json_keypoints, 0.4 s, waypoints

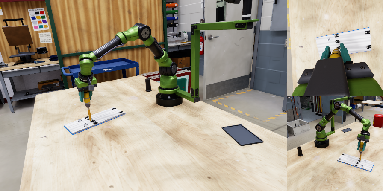R 508 2 146, 10 -42 -90, -97 -24 0, 34. Camera 621 1013 473, -38 -86 -33, -90 43 -8
{"arm": {"points": [495.7, 52.1, 254.1, 534.4, 8.4, 145.9, 482.0, -4.8, 145.9]}}

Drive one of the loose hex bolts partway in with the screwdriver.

{"arm": {"points": [495.8, 51.0, 249.7, 517.9, 4.2, 141.0, 498.5, -0.7, 141.1]}}
